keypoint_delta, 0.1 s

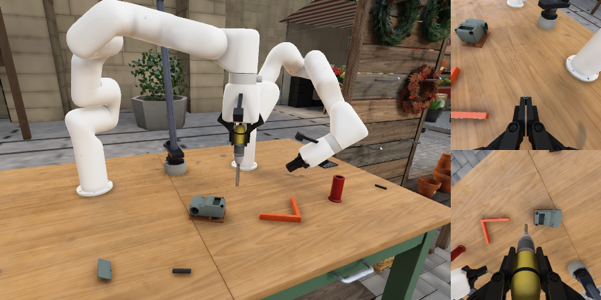R 47 201 693, 0 100 0, -99 0 13, 31. L 273 369 887, -78 62 12, 6 -11 99, 2. Camera 480, 1 33 94, 100 -3 0

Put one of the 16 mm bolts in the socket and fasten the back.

R500499500470500504530500496 L476514456481472497480470506
